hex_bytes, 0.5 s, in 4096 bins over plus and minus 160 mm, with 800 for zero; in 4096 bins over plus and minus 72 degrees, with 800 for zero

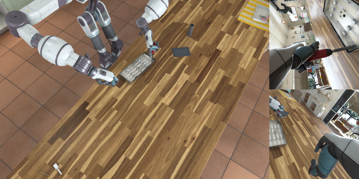R -169 1185 746, 0 100 0, 100 0 -8, 17, tips 25 32 133, 26 85 135, 9 55 93. L 210 1291 1134, 87 41 -27, 27 7 96, 0, tips 85 -117 98, 31 -41 84, 7 -43 70. Base. Camera 1469, 0 86 51, 100 0 0

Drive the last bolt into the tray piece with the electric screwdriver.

800800800800800800DAD8008008008008008008008008008057FC804800800800FFF800800800800800800800800800800800800
